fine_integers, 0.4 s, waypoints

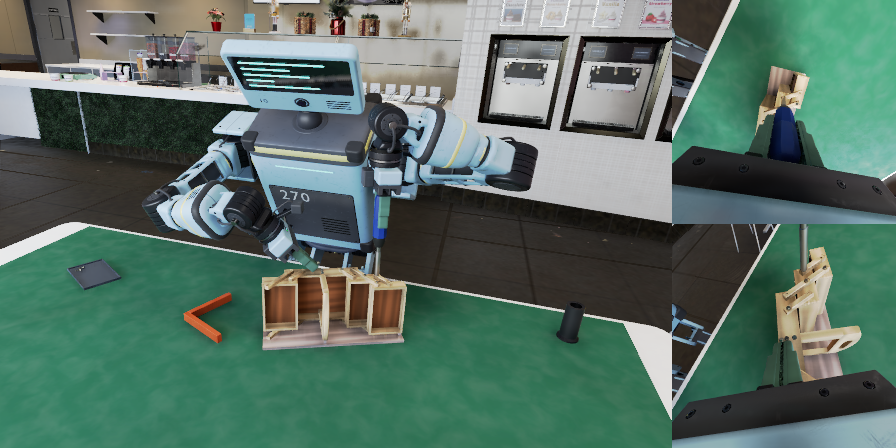R 422 119 911, -36 61 -71, 86 50 0, 2. L 401 269 1039, 0 1 -100, 91 42 0, 28. Base. Camera 1278 437 1386, -89 -27 -38, -31 95 3
42236,11933,91103,-12055,-20954,-4937,186,40137,26904,103944,-16828,-26466,-62,2841,0,0,0

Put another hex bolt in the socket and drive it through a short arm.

42406,11669,91504,-12072,-20972,-4922,0,40014,25398,107004,-15563,-27246,-16,29,-5,13,0
